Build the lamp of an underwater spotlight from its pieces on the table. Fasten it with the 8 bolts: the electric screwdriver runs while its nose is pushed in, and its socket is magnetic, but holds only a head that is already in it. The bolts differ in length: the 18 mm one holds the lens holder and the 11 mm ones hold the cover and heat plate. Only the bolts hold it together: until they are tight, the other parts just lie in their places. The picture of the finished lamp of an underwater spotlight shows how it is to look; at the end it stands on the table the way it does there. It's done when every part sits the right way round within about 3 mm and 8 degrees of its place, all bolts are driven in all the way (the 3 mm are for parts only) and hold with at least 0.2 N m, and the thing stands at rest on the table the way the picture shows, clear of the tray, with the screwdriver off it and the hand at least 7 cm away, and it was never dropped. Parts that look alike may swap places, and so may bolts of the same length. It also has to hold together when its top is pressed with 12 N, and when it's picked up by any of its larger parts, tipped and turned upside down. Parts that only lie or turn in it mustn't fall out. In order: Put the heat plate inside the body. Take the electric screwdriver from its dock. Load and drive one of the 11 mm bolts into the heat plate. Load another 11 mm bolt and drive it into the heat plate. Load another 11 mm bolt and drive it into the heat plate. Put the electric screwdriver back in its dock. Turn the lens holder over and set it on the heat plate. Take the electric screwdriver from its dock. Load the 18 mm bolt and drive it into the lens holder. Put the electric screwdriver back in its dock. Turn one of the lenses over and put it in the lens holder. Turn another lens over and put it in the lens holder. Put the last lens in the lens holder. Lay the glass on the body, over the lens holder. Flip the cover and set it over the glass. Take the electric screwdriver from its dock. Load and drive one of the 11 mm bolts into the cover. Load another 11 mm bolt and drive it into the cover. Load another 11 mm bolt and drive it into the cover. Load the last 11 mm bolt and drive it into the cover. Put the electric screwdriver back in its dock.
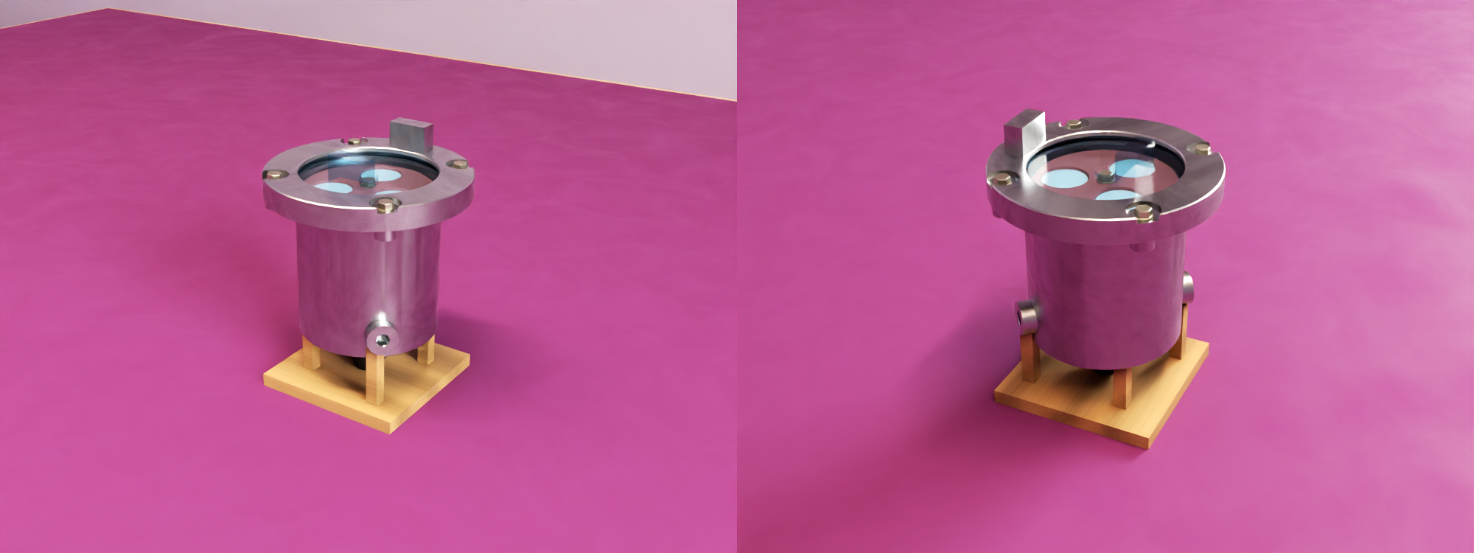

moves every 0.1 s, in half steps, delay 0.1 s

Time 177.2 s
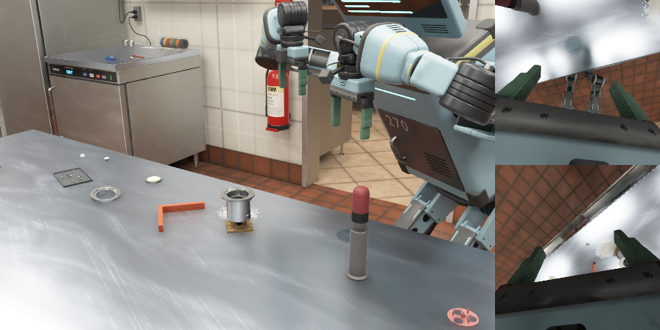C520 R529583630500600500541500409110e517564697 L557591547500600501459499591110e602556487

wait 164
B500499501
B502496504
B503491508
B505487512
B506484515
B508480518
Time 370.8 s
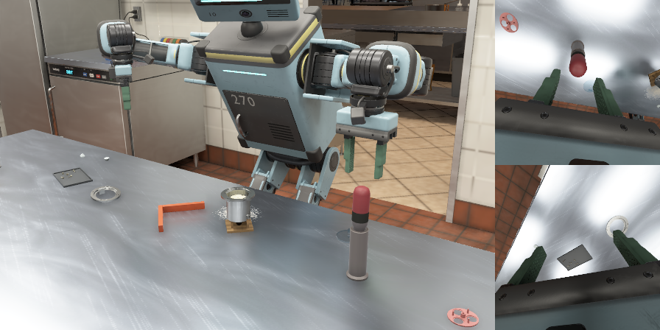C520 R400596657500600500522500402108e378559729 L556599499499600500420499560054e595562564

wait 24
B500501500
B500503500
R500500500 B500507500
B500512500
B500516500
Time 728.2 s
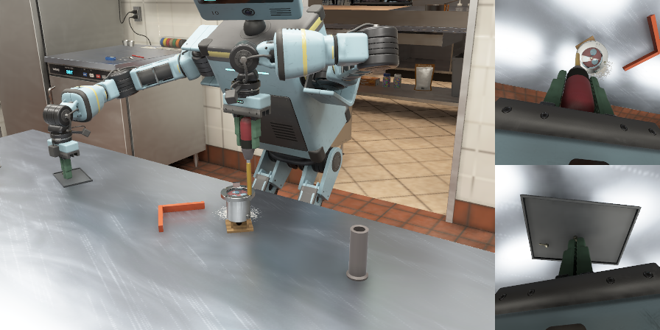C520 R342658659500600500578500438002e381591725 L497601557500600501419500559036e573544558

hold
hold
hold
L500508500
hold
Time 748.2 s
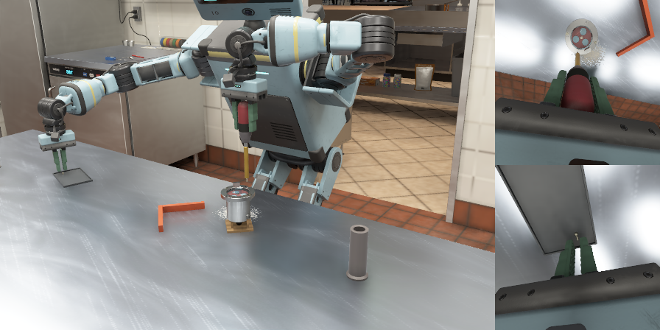C520 R333655672499600502415500447010e381587730 L495595570500600501419500559036e571539560

R500500498538500522500 L502514500
R500504498534500521500 L500514500
R500508498518500513500 L500508502
R500510502507500505500 L498504502
R501510504 L498504502
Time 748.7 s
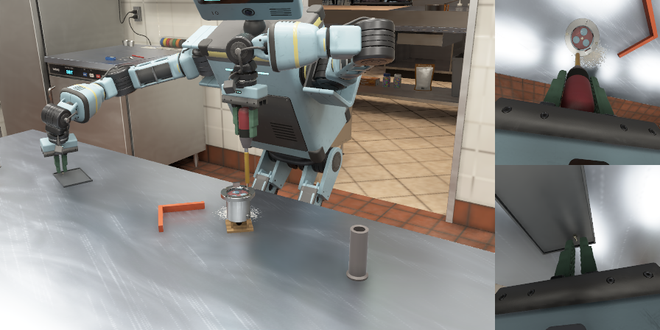C520 R332656671484595526415500448010e380589722 L495598570501600501419500559036e571541559

R500508502502500500500 L500504500
L500502500
hold
L500500500
hold
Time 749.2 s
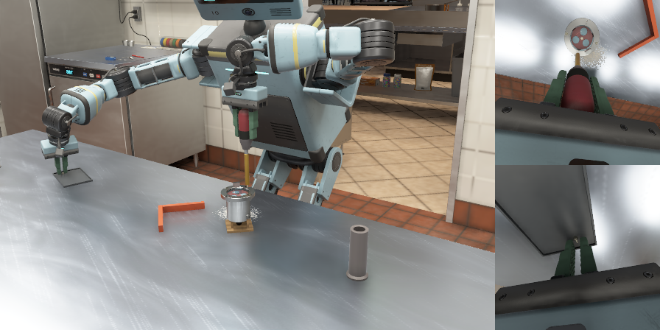C520 R332658672483595528415500448010e381590721 L495599571500600501419500559036e571541559

hold
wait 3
R500504500500500500490
L500500500
L500504500
L500506500
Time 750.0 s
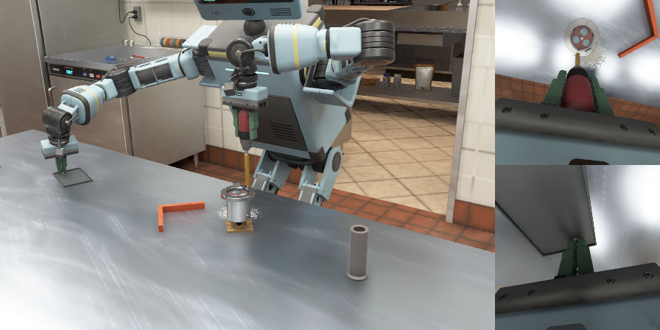C520 R332658671483594528415500448002e381590721 L495600571500600501419500559036e571541559

L500508500
L500508500
L500508500e500496500
hold
hold
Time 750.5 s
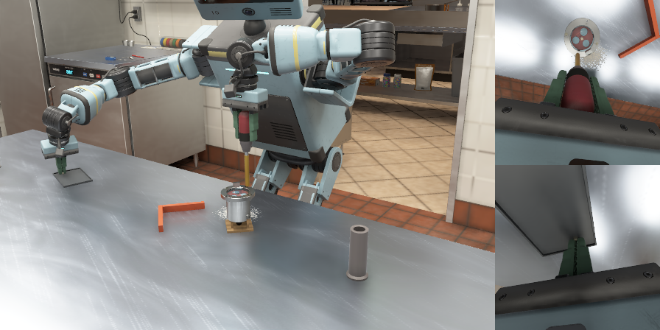C520 R332658671483594528415500448002e381589721 L495601571500600501419500559036e571541559

hold
hold
L500506500
L500508500
hold
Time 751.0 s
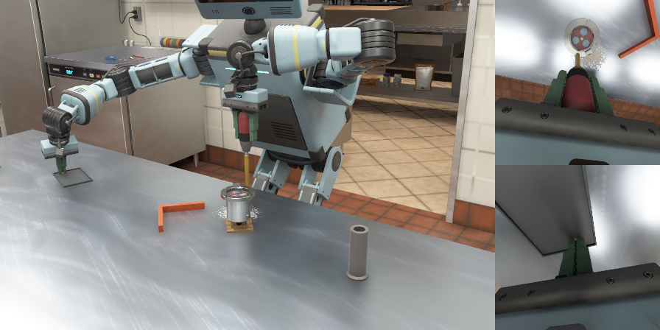C520 R332658671483594528415500448002e381589721 L495601571500600501419500559036e571541559

hold
hold
hold
hold
L500508500
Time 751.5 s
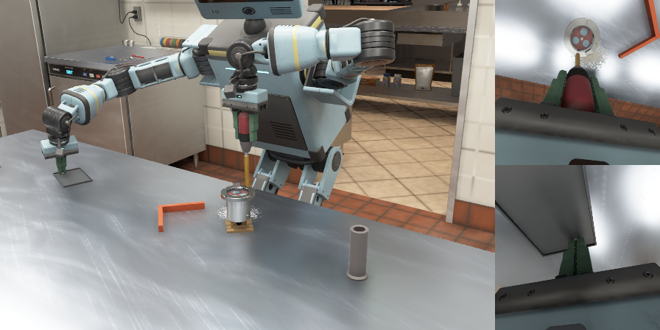C520 R332658671483594528415500448002e381589721 L495601571500600501419500559036e571541559

hold
hold
hold
L500508500
hold
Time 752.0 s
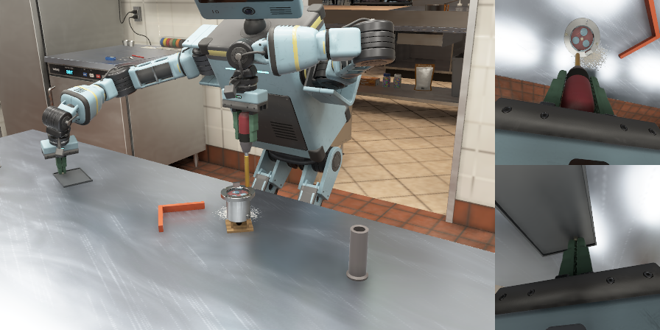C520 R332658671483594528415500448002e381589721 L495601571500600501419500559036e571541559

hold
hold
hold
L500508500
hold
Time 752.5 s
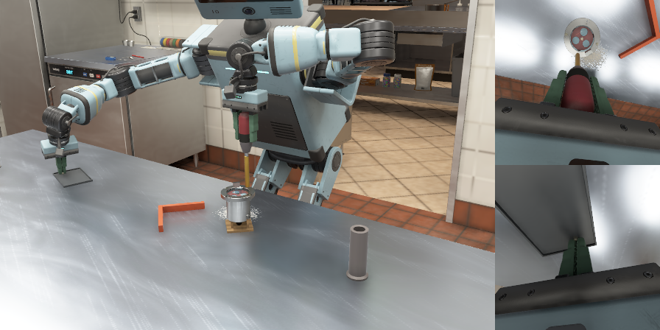C520 R332658671483594528415500448002e381589721 L495602571500600501419500559036e571541559

hold
L500508502
hold
hold
hold
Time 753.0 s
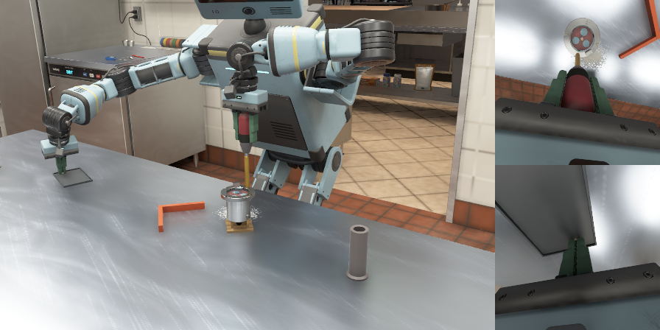C520 R332658671483594528415500448002e381589721 L495602571500600500419500559036e571541559

L500508500
hold
hold
hold
hold
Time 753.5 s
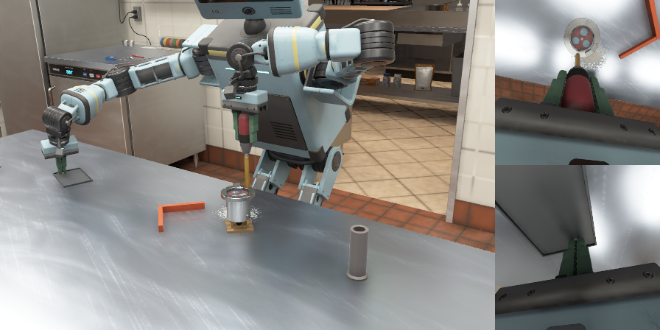C520 R332658671483594528415500448002e381589721 L495602571500600500419500559036e571542559

hold
hold
hold
hold
hold
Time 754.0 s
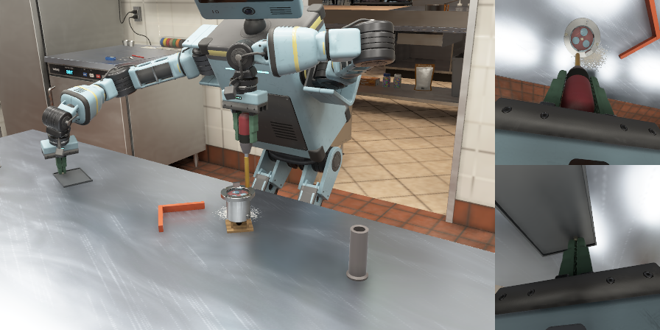C520 R332658671483594528415500448002e381589721 L495602571500600500419500559036e571542559

hold
hold
R500502500 L500504500
R500500500 L500500500
R501500496 L500496500
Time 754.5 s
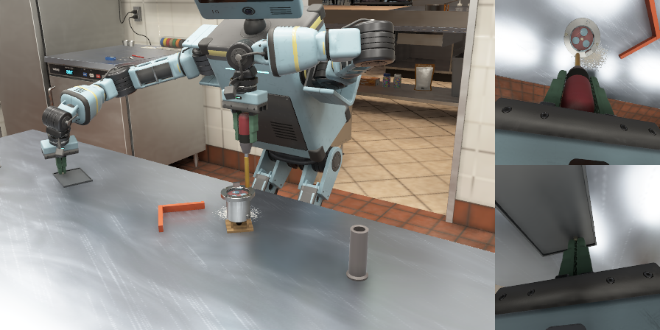C520 R332658671483594528415500448002e381589721 L495602571500600501419500559036e571542559

R503500491500500500515 L500492502
R503500491498500500505 L500492502
L500490502
hold
R500500502500500500503 L500498500
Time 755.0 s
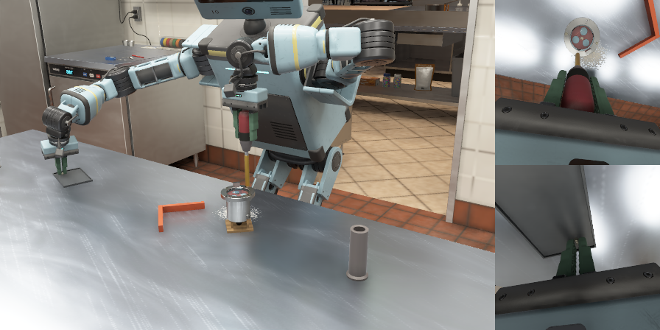C520 R333657670483595527415500448007e381589720 L495600571500600501419500559036e571541559

hold
hold
hold
L500498500
hold
hold
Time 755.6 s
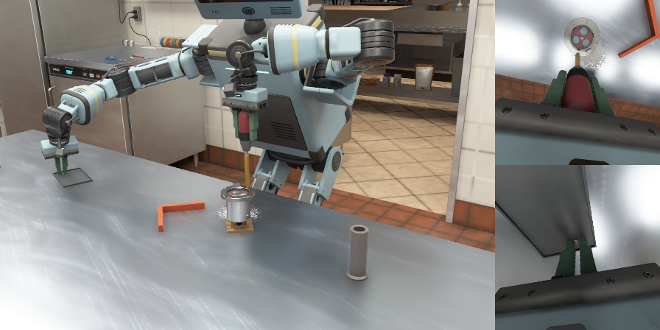C520 R333657670483595527415500448009e381589720 L495600571500600501419500559036e571541559

R500494500500500498500
R500488500495500497500
R500490500484500490500
R502498500471500480500
R500500502464500479500
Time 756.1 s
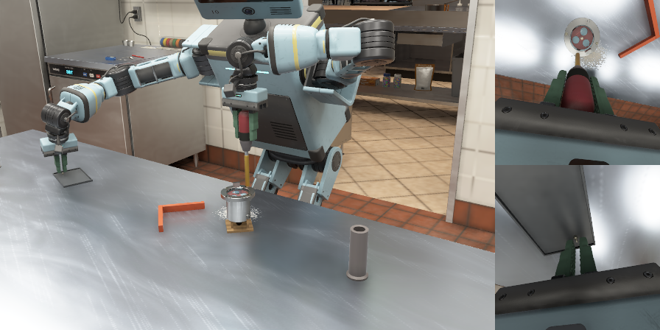C520 R333656670487597522415500448009e381588722 L495600571500600501419500559036e571541559

R500500500467500481500
R500500500480500487500
hold
R500500498498500498500
hold
